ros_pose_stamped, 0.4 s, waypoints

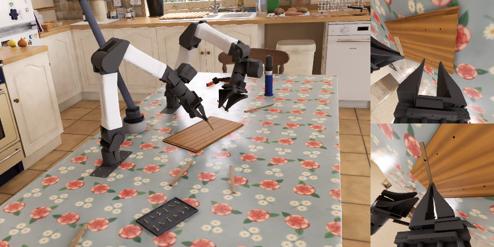R 324 4 830, 39 46 -80, -71 -41 -58, 5. L 364 134 836, -17 -53 -83, 61 61 -51, 33. Camera 767 -1321 1389, -34 86 -38, 94 34 -7
right_pose: {position: {x: 0.3245, y: 0.0045, z: 0.8305}, orientation: {x: -0.837, y: 0.445, z: -0.064, w: 0.311}}
right_gripper: {position: 0.0049}
left_pose: {position: {x: 0.3637, y: 0.1342, z: 0.8359}, orientation: {x: 0.336, y: 0.896, z: -0.290, w: 0.011}}
left_gripper: {position: 0.0335}

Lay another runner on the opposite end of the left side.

right_pose: {position: {x: 0.3226, y: -0.0236, z: 0.8437}, orientation: {x: -0.736, y: 0.621, z: -0.016, w: 0.268}}
right_gripper: {position: 0.0016}
left_pose: {position: {x: 0.3367, y: 0.2714, z: 0.8202}, orientation: {x: 0.422, y: 0.898, z: -0.116, w: 0.039}}
